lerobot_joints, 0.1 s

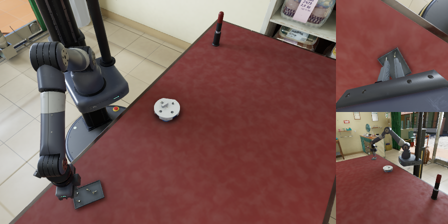R joints 28 55 63 0 62 86, 559 -263 53, 0 0 -100, -92 40 0, 15. Torso joints 430. Base. Camera 1037 -154 966, -52 34 -78, 54 84 0
{"j1.pos": 27.9, "j2.pos": 54.8, "j3.pos": 62.8, "j4.pos": 0.1, "j5.pos": 62.4, "j6.pos": 85.5, "grip.pos": 13, "t1.pos": 430.0, "forward.pos": 0.0, "left.pos": 0.0, "turn_left.pos": 0.0}

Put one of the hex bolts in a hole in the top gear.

{"j1.pos": 28.3, "j2.pos": 54.4, "j3.pos": 64.4, "j4.pos": 0.2, "j5.pos": 61.2, "j6.pos": 97.5, "grip.pos": 13, "t1.pos": 430.0, "forward.pos": 0.1, "left.pos": -0.1, "turn_left.pos": 0.0}
